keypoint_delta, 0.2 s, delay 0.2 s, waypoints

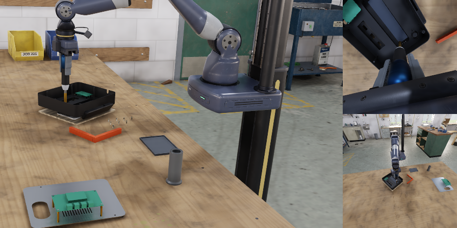R -360 477 1747, 0 100 0, 60 0 -80, 35. Base. Camera 664, 3 33 94, 100 -8 0

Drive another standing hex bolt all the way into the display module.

R500502501521501471480501526 B500500500
